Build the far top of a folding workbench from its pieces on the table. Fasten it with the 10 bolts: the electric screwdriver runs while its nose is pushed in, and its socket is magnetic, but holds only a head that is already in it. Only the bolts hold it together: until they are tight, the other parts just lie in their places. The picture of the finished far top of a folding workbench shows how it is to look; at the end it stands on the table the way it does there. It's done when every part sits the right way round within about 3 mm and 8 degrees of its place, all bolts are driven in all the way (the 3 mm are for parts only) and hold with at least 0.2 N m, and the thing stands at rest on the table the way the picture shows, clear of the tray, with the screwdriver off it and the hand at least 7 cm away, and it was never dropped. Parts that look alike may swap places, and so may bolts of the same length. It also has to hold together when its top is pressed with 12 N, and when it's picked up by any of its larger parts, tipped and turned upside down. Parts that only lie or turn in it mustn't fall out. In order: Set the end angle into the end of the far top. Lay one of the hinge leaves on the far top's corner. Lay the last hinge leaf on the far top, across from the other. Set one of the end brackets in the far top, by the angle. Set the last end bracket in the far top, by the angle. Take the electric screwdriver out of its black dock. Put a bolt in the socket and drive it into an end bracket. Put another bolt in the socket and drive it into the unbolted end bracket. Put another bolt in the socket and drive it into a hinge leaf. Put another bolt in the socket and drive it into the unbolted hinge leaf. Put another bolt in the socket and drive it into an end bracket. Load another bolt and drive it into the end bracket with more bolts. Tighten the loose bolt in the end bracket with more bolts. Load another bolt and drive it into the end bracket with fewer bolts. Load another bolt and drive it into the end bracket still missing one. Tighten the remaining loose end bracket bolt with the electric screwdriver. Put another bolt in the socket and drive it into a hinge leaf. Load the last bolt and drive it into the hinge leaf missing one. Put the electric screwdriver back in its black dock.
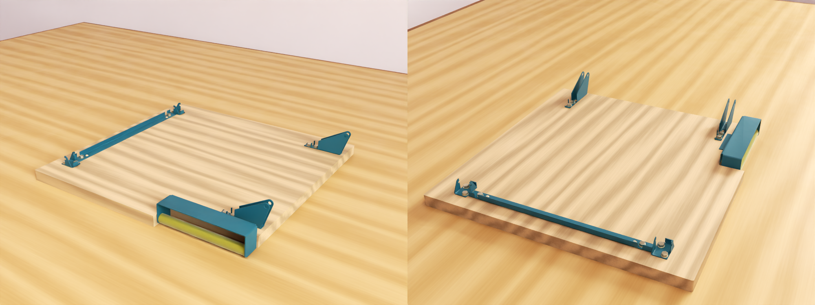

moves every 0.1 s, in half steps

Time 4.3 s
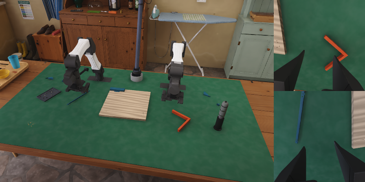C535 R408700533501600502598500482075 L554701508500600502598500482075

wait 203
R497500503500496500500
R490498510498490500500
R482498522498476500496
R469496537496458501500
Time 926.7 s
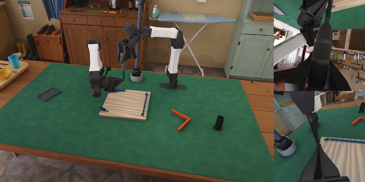C535 R478689555595523523524499403001 L473654545436550442569502427035

L485486514497564507500
L487488513497564507500
L487490515499566504500
L489488515499566504500
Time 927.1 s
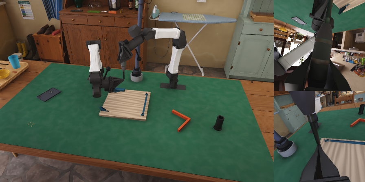C535 R478688555595521522523499403000 L471654548419551471536503407035

L491488514499564506500
L493488514499564506500
L495488515499564506500
L496488511497552507500
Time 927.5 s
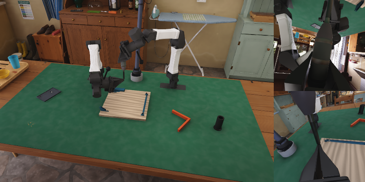C535 R478688555595521523523499403001 L470654551414551504498505400035

L497488503497532505500
R501484496502504491500 L495484495495514507500
R500490498503502493500 L494474491494504510500
R500494500501500496500 L492468490492502512500
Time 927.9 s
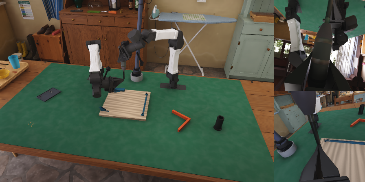C535 R477688555595521522523499403001 L470654552415550516485506401035

R502498502502500498500 L492464490490502512500
R500498500 L491462488
L491462488491500514500
R500500502
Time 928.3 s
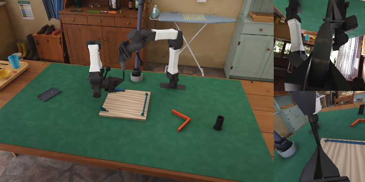C535 R478688555595521523523499403001 L470654552415550517484507401035

hold
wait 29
R500500502500500500514
R500500500500500500511 L492460493
L491460498491502516500
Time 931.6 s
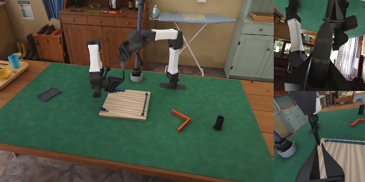C535 R477688555595521522523499403012 L470654552415550517485507401035

hold
L491460498493502516500
R495502497
R489504494500502500500
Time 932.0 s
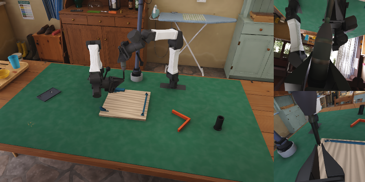C535 R477688555595521522523499403012 L470654552415550517485507401035

R477506491500502502500
R467504489
R461502488500500502500
R463502492
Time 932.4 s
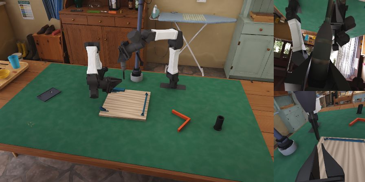C535 R473689553595521522522499403012 L470654552415550517485507401035

R483506498499496504500 L499460504491498516500
R508514508496488511500 L511460512487492515500
R532532517493482524500 L535466519483478514500
R559554526490476537500 L557474526481466514500
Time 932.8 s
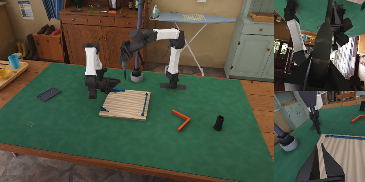C535 R473691554592527527528499404012 L473655554415551510491504401035

R577566522484476547500 L576484528480454519500
R586572508481484551500 L589494522480448521500
R586570491478494548500 L591506513483446526500
R586564481478504542500 L591514503484444530500
